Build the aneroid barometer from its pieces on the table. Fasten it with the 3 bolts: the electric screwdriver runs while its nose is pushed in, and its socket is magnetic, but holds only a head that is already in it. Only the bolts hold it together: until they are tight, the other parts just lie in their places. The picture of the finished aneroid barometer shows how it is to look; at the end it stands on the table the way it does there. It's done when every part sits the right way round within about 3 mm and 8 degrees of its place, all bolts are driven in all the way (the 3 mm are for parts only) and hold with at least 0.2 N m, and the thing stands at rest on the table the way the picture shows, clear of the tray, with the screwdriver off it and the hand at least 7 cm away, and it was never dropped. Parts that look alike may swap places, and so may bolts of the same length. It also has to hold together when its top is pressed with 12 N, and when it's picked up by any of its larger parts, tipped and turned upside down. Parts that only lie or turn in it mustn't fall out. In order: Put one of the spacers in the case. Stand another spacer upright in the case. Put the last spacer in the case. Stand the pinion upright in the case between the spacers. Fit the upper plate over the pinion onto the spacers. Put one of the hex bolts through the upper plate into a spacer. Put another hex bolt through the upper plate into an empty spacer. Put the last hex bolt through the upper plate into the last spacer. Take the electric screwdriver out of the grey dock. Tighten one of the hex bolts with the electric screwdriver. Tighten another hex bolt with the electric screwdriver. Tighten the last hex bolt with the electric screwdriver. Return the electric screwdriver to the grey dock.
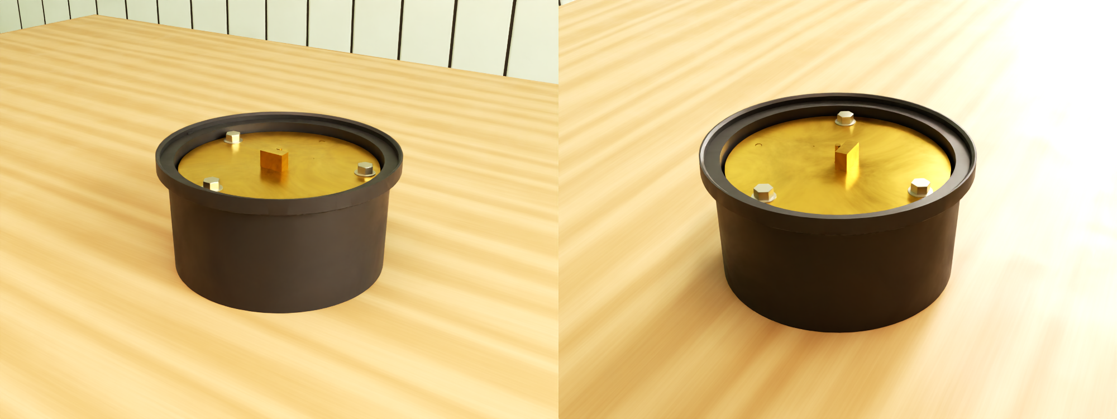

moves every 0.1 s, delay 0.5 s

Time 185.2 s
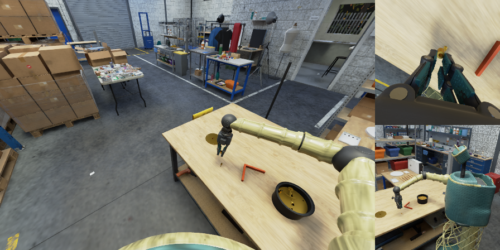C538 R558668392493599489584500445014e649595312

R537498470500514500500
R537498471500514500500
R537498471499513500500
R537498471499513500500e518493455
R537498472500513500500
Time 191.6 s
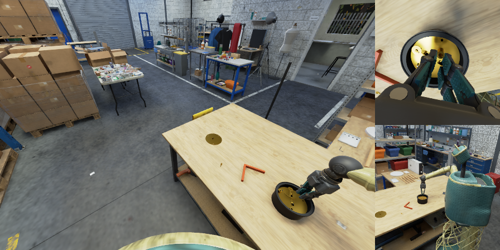C538 R642668324486599501491500400014e677575212

R500508500
R500505499
R500503499
hold
R499499500
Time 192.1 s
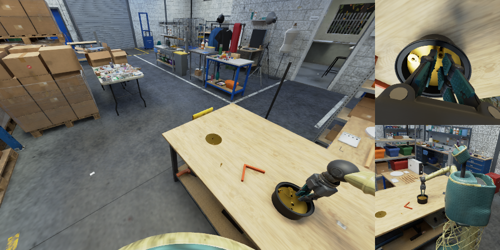C538 R644676324486599501491500400014e678576214

hold
hold
hold
hold
hold
hold
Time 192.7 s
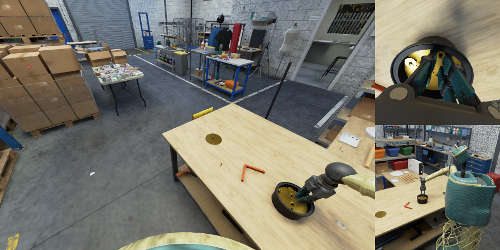C538 R644678324486599501491500400014e678576215

hold
R499500500500500500514
R499500500500500500505
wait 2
R499499500
R499496500
R500493500
R499487500e500495497
R498481499
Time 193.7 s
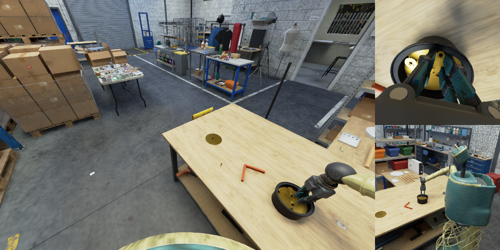C538 R644678324486599501491500400019e678576215

R497481500
R497486500
R497492500
hold
hold
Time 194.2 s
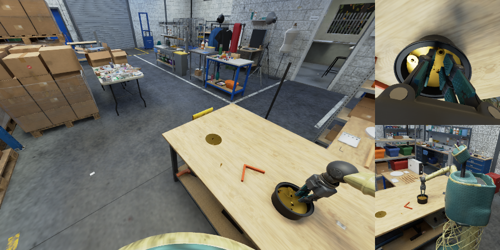C538 R644674324486599501491500400019e677576213

hold
hold
hold
hold
hold
hold
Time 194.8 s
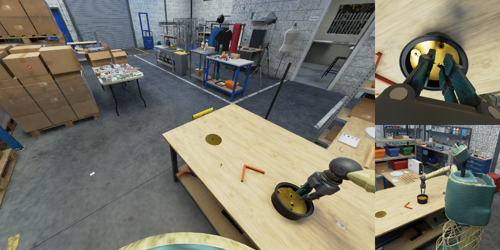C538 R643670324486599501491500400019e677576212

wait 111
R498499501
R495497503500499498500
R490494507500497496500
R484492511500494493500
R478492515500492491525
R473494517500491489500
R470496519501491488500
R466497522501490487500
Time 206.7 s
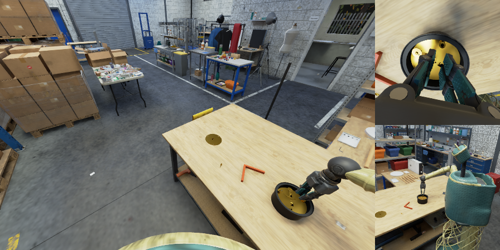C538 R641669326489599501493500400019e678576214

R464498523502489487500
R464500523502488487500
R464500523503488486500
R464499523504488486500
R465499522505488487500e488513550
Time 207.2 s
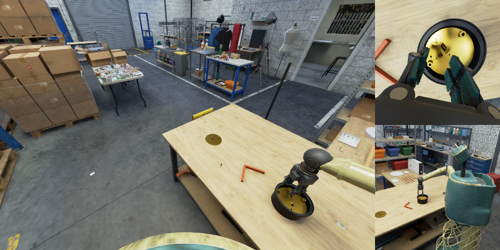C538 R627666336509600501510500401044e679580234

R466500522505489488500
R465501522505489488500e482514549
R464501522506488488500
R463504521507488487500
R464504522508488487500
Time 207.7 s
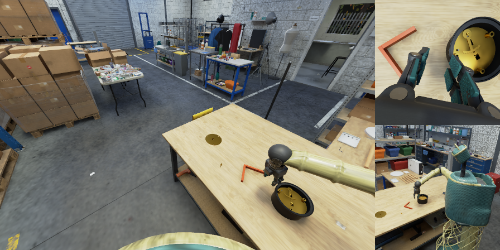C538 R609665349533594511532500405044e675584262

R465503522508488489500
R466505522508488489500
R467506521509488489500e474514536
R468506521509488490500
R468508521509488491500
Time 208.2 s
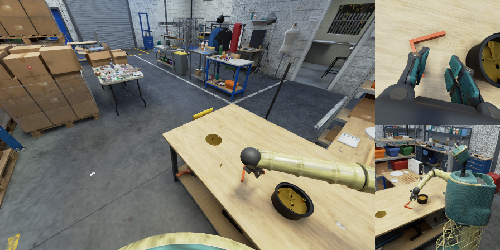C538 R590667362549582530552500415044e665592289

R468511521510488491500
R468513521511488491500
R470516520511488492500
R474517517510489493500
R480518513509491494500
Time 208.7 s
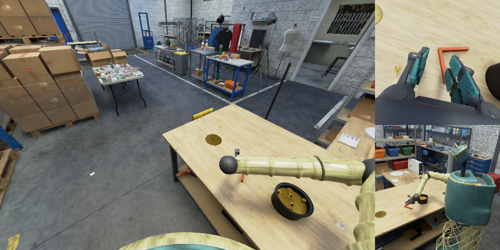C538 R573671374555565553570500428044e651599309

R486519509508492495500
R491519505506493496500
R495516503505494497500
R498511501503496498500
R499507500502498499500
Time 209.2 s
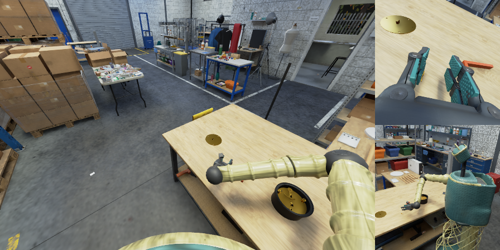C538 R558679385551545574582500443044e637605322

R499503500
hold
hold
hold
hold
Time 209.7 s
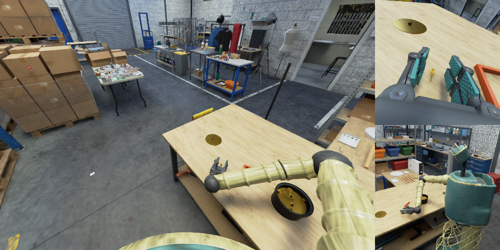C538 R555686387546536581587499451044e634609325

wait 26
R499501500500500500470
R499504501
R499507501
R499510500
R500511500
R500508501
R500505501
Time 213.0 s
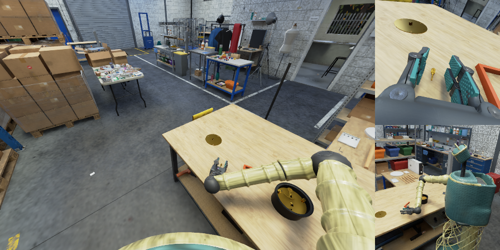C538 R555688387546536581587500451024e633610325

hold
hold
hold
hold
hold
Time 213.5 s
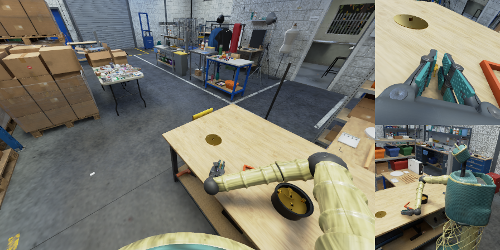C538 R555692387546536581587500451014e632612325

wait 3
R500501500
hold
R499501499
R499501499
hold
R500501500
hold
hold
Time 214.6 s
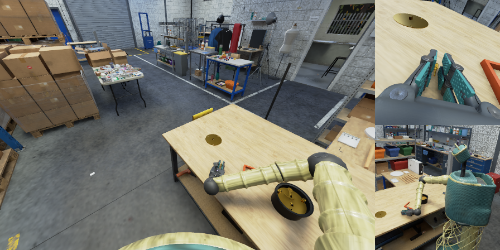C538 R555693387546536581587500451014e632612325

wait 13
R500500500500500500493
R500500500500500500493
R500500500500500500490
hold
hold
hold
hold
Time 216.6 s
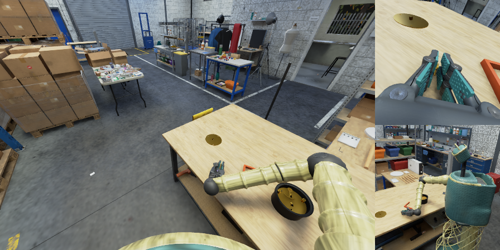C538 R555693387546535582587500451003e632612325

hold
hold
hold
hold
hold
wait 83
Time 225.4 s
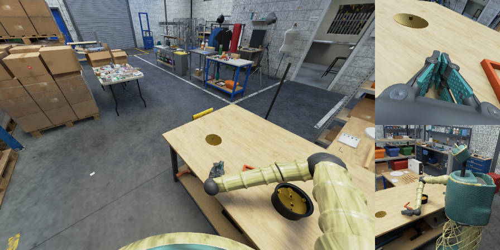C538 R555693387546535582587500451002e632612325

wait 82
R500497500
R500494500499499500500
R501489499498497501500
R501486499498495501500
R502485499497492501500
R504485498495489502500
R505485497494488502500
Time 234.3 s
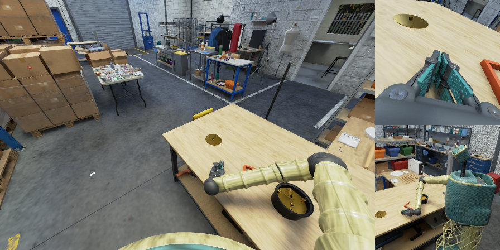C538 R555692387545536582587500452002e633612325

R506486496494487502500
R508486495494487502500
R509486495494486502500
R511486493493485501500
R513487492493484501500
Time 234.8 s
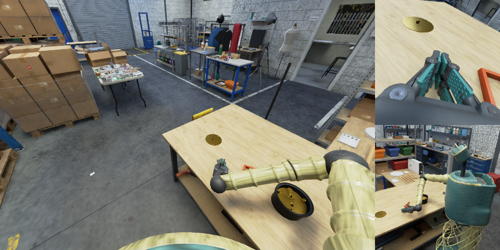C538 R557685386533542584593499464002e640604320

R514488491492483501500
R515489490492483500500
R515490489492483499500
R515492489492483499500
R516492489492483498500
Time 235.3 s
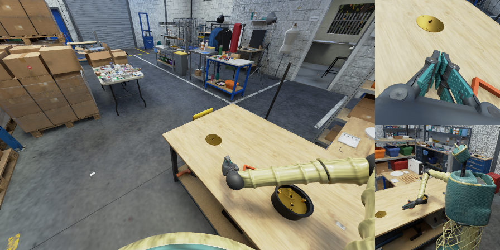C538 R562677383507554584600499492002e658587302

R516493489492483498500
R516493490492484498500
R515494490492484497500e507477478
R513495491493485497500
R511496493494487497500
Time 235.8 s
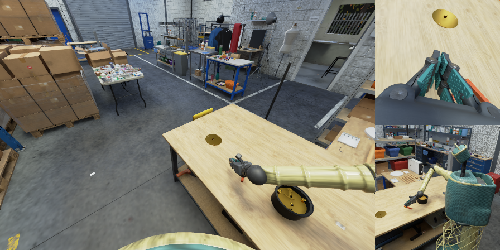C538 R570672376483565574597499523002e669574280

R510497494495488496500
R510497493495488496500e488456511
R510497492494488496500
R511497492495489496500
R510497494496490495500
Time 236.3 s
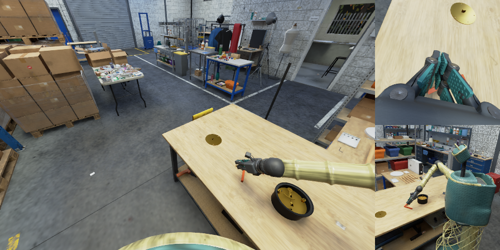C538 R577669371468574559588500548002e672565270

R510498495496490495500
R510498495496491496500
R510497495496490496500
R511497493496488495500e439452539
R512497492496487494500
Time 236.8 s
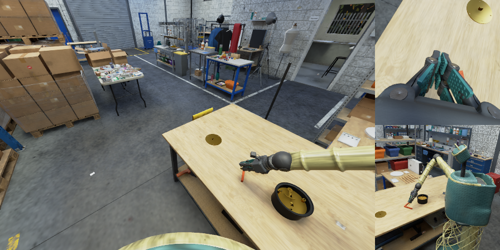C538 R582667366461581544574500567002e661533280

R513498490496486493500
R514498489496484493500
R514498489496483492500
R514498489496483492500
R513498489497483492500
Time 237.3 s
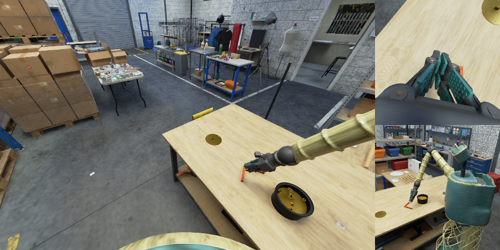C538 R588666363459586531561500579002e639510298

R513498489498484492500
R513499489498484492500
R513499489498484492500
R513499489499484492500
R513499488499483492500
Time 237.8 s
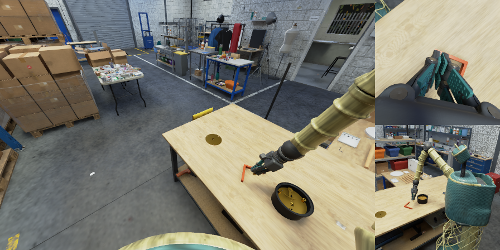C538 R596665356465593512531499595002e610496314

R513499487500483492500
R513499488501484492500
R513499488501484492500
R513499487501483492500
R512499487502484492500
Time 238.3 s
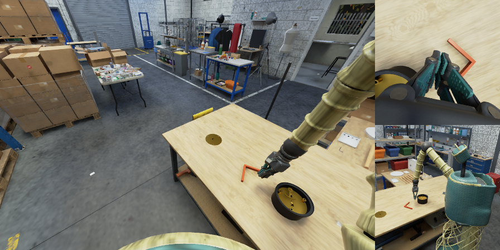C538 R603664350477597501501499600002e597493319

R512499487503484492500
R513499487503484492500
R514500487503484493500
R513500487504484493500
R513500486504484493500
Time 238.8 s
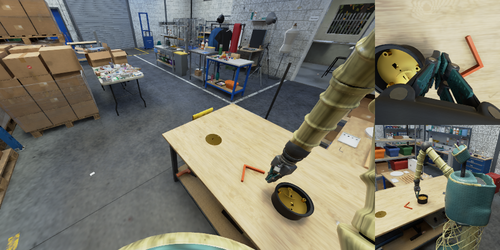C538 R610664342491600498470499595002e593491318

R513501486505484493500
R513501487505484494500
R512501487505485495500
R512501488505486495500
R511501488505487496500
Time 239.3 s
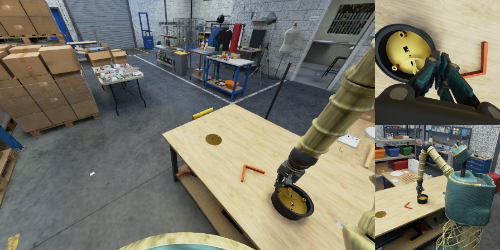C538 R617664335505600504442499582002e597489314

R510501489504488496500
R510502489504488497500
R510502490505488497500
R510503490505488497500
R510504489505488497500
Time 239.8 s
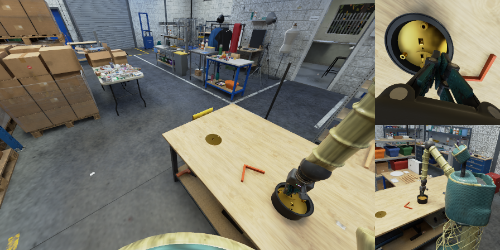C538 R624665328512598516422499562002e609489306

R508505491505489498500
R507505492505490498500e528509480
R505504494504492498500
R503503497502495499500
hold
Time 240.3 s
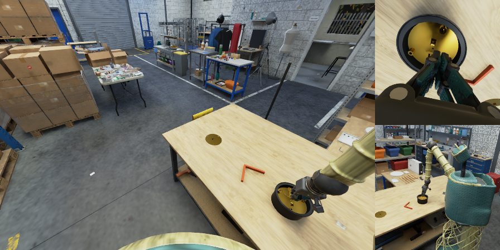C538 R629666322513595527410500543002e622491296

R499499500
hold
hold
hold
hold
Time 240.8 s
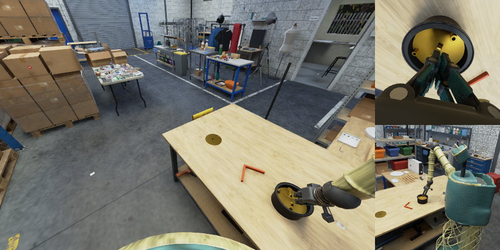C538 R632668320511594534405500531002e631495290

hold
hold
hold
hold
hold
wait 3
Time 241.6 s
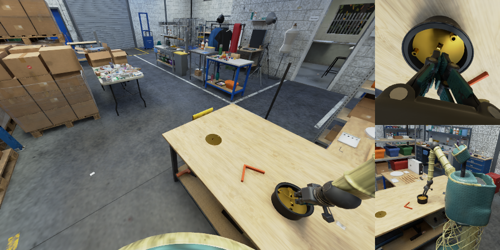C538 R632668320511594534405500532002e631494289

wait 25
R500500500
R500502499
R500503499
R499504499
R499504499
R499505498
R500505498
R500505499
R500504500
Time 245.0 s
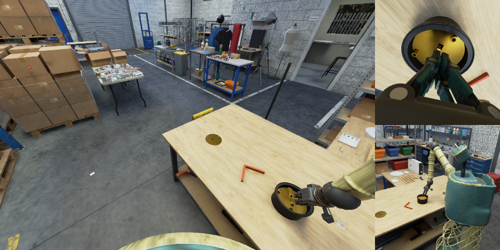C538 R632670319511594534405500532002e632496290

R499504500
R499505500
R500505500
R500505500
R499505500
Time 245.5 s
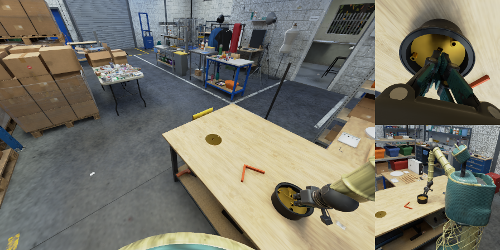C538 R632672319511594534405500531002e633498292

R499505499
R499505499
R499505499
R499504500
R499502500
